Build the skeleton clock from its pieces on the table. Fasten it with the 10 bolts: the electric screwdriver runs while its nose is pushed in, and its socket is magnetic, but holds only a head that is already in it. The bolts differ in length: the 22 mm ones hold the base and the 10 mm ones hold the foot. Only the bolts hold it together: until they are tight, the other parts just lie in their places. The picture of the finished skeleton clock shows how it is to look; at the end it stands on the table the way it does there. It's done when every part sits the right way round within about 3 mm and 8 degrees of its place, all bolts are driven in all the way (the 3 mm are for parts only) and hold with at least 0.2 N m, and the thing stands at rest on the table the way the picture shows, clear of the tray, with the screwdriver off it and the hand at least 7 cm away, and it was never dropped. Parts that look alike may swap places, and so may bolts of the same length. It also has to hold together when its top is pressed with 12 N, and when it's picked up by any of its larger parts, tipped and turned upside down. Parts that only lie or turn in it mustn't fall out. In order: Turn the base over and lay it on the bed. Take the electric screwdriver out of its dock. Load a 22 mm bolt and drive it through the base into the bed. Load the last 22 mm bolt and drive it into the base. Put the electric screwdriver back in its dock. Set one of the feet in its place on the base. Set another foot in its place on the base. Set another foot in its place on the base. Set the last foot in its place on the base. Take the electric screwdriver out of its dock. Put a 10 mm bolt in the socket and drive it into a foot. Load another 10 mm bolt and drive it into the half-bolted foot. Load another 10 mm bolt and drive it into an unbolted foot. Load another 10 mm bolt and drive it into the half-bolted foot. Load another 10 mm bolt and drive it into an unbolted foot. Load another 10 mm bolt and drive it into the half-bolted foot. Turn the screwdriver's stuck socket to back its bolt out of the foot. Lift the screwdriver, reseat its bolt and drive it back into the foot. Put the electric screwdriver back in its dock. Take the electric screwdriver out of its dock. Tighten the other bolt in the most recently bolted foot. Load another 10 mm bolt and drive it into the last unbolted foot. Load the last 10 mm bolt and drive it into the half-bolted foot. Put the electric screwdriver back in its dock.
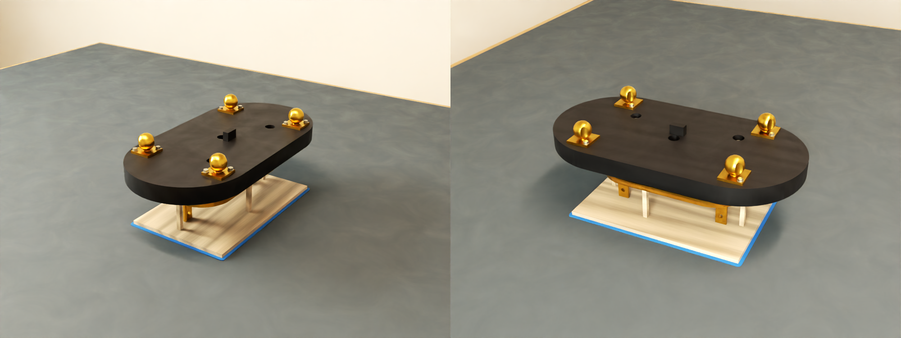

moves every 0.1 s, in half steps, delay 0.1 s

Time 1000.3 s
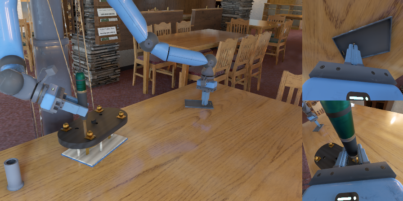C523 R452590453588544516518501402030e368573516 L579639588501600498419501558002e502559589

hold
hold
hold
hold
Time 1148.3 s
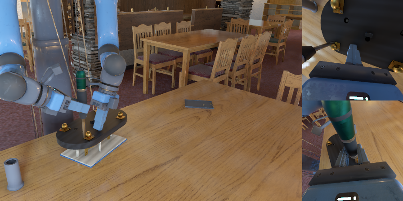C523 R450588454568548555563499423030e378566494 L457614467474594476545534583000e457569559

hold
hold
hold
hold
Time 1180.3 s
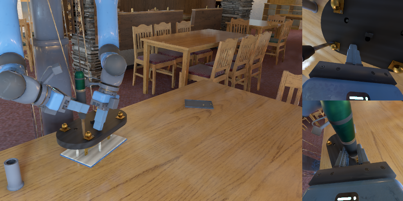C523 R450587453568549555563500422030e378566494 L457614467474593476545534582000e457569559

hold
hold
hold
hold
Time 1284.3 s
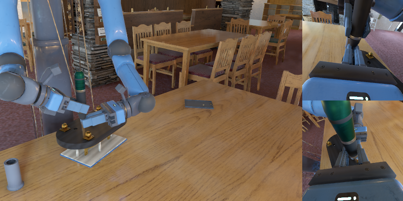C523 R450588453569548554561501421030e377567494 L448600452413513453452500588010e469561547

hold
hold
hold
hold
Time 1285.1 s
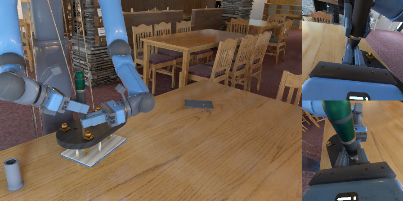C523 R450588453569548554561501421030e377567494 L448600452413513453452499588010e469561547

hold
hold
hold
hold
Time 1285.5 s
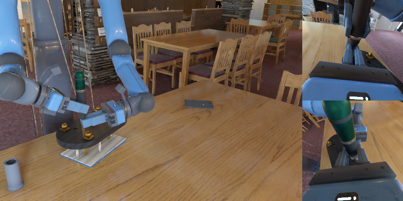C523 R450588453569548554561501421030e377567494 L448600452413513453452500588010e469561547

hold
hold
hold
hold
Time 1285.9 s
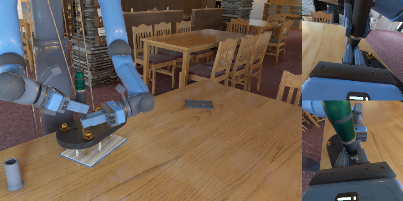C523 R450588453569548554561501421030e377567494 L448600452413513453452500588010e469561547

hold
hold
hold
hold
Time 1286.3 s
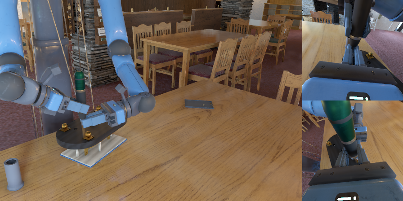C523 R450588453569548554561501421030e377567494 L448600452413513453452500588010e469561547

hold
hold
hold
hold
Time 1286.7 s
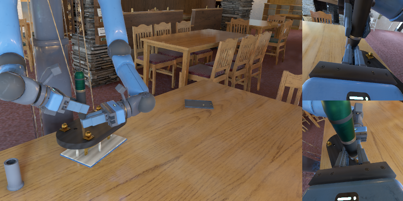C523 R450588453569548554561501421030e377567494 L448600452413513453452500588010e469561547

hold
hold
hold
hold
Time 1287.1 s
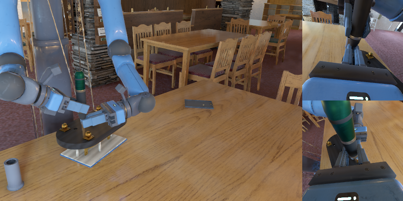C523 R450588453569548554561501421030e377567494 L448600452413513453452500588010e469561547

hold
hold
hold
hold
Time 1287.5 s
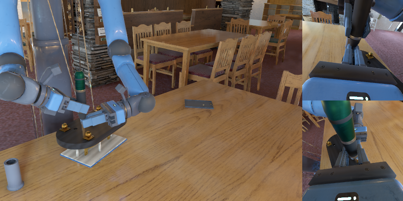C523 R450588453569548554561501421030e377567494 L448600452413513453452500588010e469561547

hold
hold
hold
hold
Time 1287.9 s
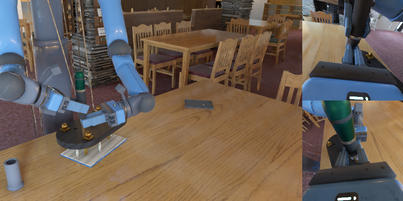C523 R450588453569548554561501421030e377567494 L448600452413513453452500588010e469561547

hold
hold
hold
hold
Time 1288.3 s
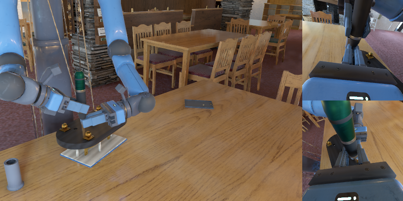C523 R450588453569548554561501421030e377567494 L448600452413513453452500588010e469561547

hold
hold
hold
hold
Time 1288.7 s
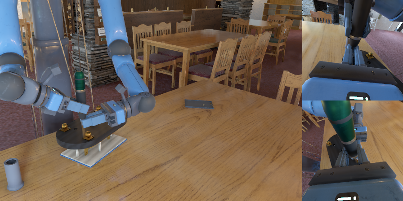C523 R450588453569548554561501421030e377567494 L448600452413513453452500588010e469561547

hold
hold
hold
hold
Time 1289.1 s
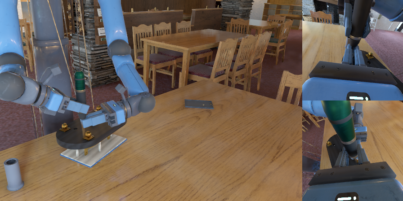C523 R450588453569548554561501421030e377567494 L448600452413513453452500588010e469561547

hold
L500500500500500500515
L500500500500500500505
hold
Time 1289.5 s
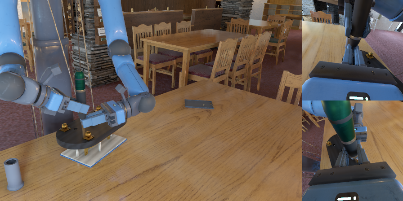C523 R450588453569548554561501421030e377567494 L448600452413513453452499588010e469561547

hold
hold
hold
L498498500
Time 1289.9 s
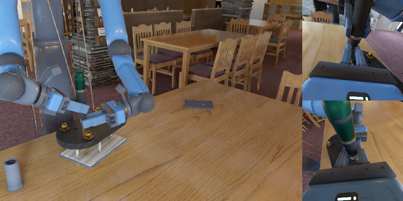C523 R450588453569548554562501421030e377567494 L448600452413513453452499588015e469561546

L496498499
L496500499
hold
hold
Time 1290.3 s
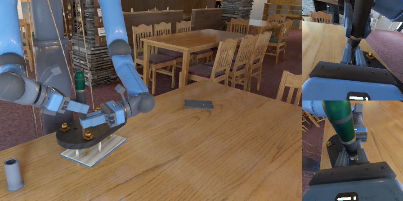C523 R450588453569548554562501421030e377567494 L447600451413513453452500588015e469561546

L498500502500500500485
hold
hold
L500498500
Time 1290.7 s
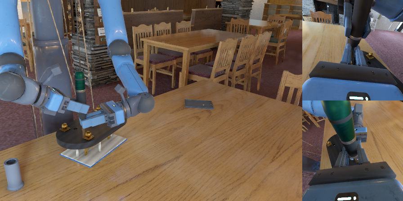C523 R450588453569548554562501421030e377567494 L447600451413513453452499588015e469561546

hold
hold
hold
hold
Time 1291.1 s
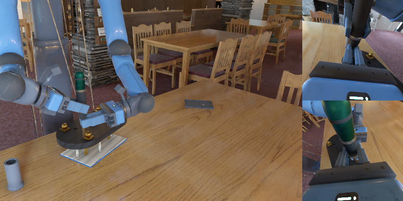C523 R450588453569548554561501421030e377567494 L447600451413513453452499588010e469561546

R499504504
hold
hold
hold
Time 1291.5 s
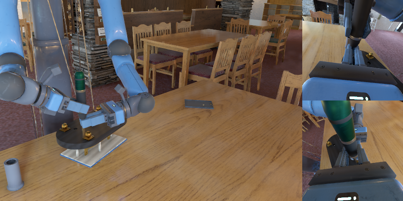C523 R450588453569548554561501421030e377567494 L447600451413513453452499588010e469561546

hold
hold
hold
hold
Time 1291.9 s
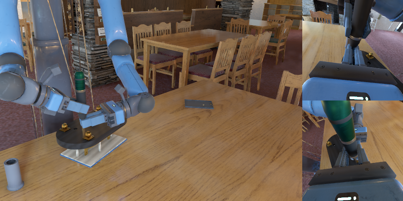C523 R450588453569548554561501421030e377567494 L447600451413513453452499588010e469561546

hold
hold
hold
hold
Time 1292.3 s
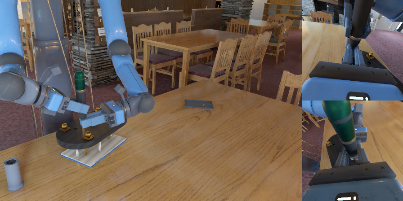C523 R450588453569548554561501421030e377567494 L447600451413513453452499588010e469561546

hold
hold
R499504504496498503520
hold
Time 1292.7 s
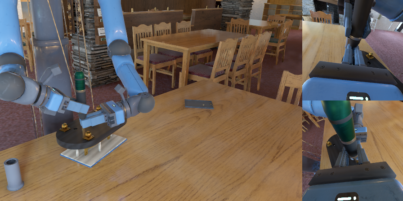C523 R450588453569548554561501421030e377567494 L447600451413513453452499588010e469561546

hold
hold
R500498500498500500500
hold
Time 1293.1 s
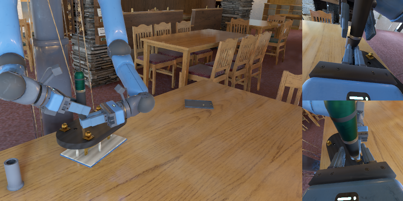C523 R450588454568549554562500421050e377567495 L447600451413513453452498588010e469561546

hold
hold
hold
hold
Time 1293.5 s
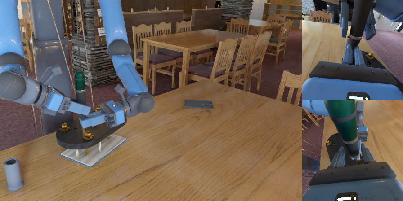C523 R450588454568549554562500421050e377567495 L447600451413513453452498588010e469561546

R500500502
hold
hold
hold
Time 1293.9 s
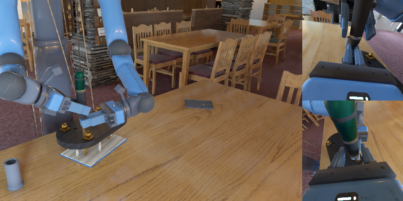C523 R450588454568549554562500421050e377567495 L447600451413513453452498588010e469561546

hold
hold
hold
hold
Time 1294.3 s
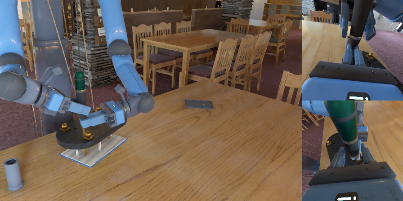C523 R450588454568549554562500421050e377567495 L447600451413513453452498588010e469561546

hold
hold
hold
hold
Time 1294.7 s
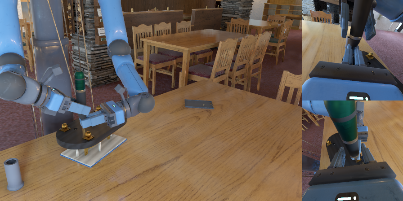C523 R450588454568549554562500421050e377567495 L447600451413513453452499588010e469561546

hold
hold
hold
hold
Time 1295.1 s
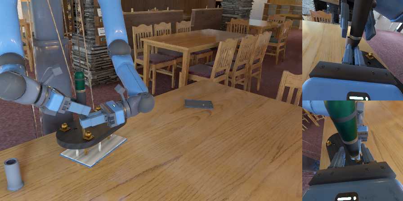C523 R450588454568549554562500421050e377567495 L447600451413513453452498588010e469561546

hold
hold
hold
hold
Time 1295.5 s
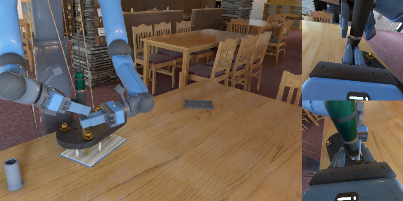C523 R450588454568549554562500421050e377567495 L447600451413513453452499588009e469561546

hold
hold
hold
hold
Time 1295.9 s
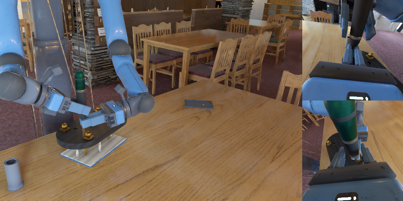C523 R450588454568549554562500421050e377567495 L447600451413513453452499588009e469561546

hold
hold
hold
hold
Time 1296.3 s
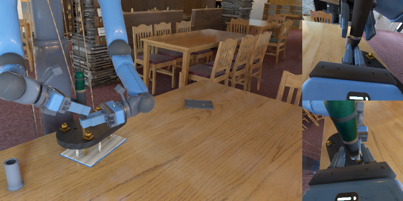C523 R450588454568549554562500421050e377567495 L447600451413513453452499588010e469561546

hold
hold
hold
hold
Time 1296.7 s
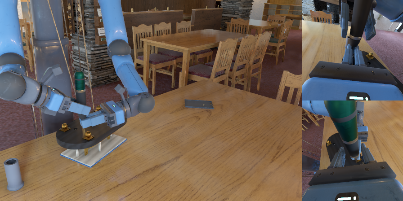C523 R450588454568549554562500421050e377567495 L447600451413513453452499588010e469561546

hold
hold
hold
hold
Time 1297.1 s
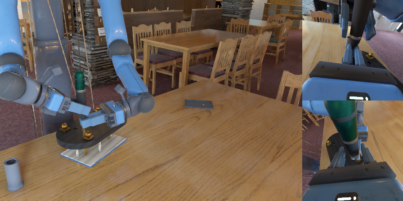C523 R450588454568549554562500421050e377567495 L447600451413513453452499588010e469561546

hold
R493498495
R482496487
R475494482
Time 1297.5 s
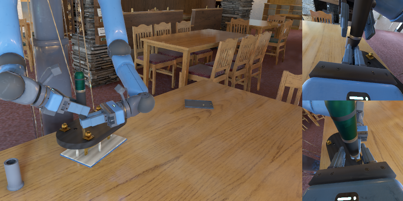C523 R449588453568549554562500421050e377567495 L447600451413513453452499588010e469561546

R473496480
R473498482500502500500
R473498484500506500500
R476504491500512498500
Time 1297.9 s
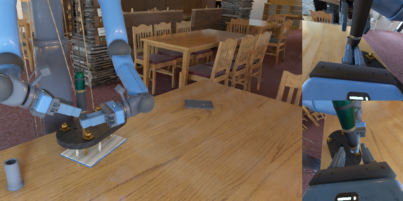C523 R443588448569549553561500421050e376566492 L447600451413513453452499588010e469561546

R482514499502520498503
R489522506502528498500
R493524509501530496500
R495526509501530496500
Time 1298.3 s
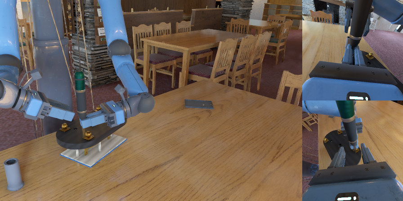C523 R440591448578547541547500412053e371569499 L447600451413513453452499588010e469561546

R495524509499530496493
R493526509499532496500
R492528511501532496500
R494528511501530496500
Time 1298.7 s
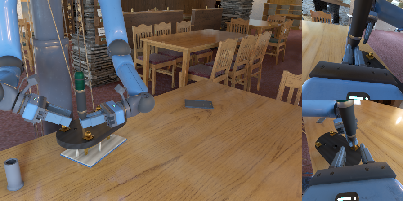C523 R438597450587545522525499403046e367573513 L447600451413513453452499588010e469561546

R496528511501530496500
R498526510501530496500
R499524508501526496500
R503518506500520498503
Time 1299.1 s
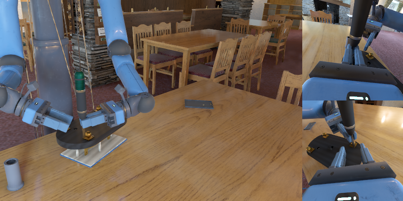C523 R437603452591542502502500400046e363574526 L447600451413513453452499588010e469561546

R511516504500514498500
R519514503
R520512501500502500495
R514506500
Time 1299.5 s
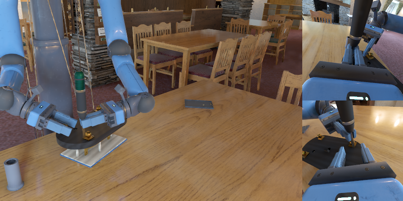C523 R440607453591541495494500400049e361574531 L447600451413513453452499588010e469561546

hold
R500498500500500500505
R500498500
hold
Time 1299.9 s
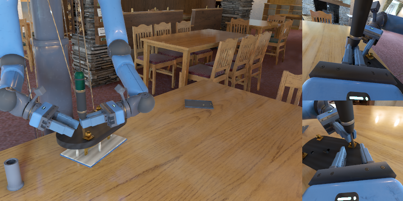C523 R442607453591541494494500400043e361574531 L447600451413513453452499588010e469561546

hold
hold
hold
hold
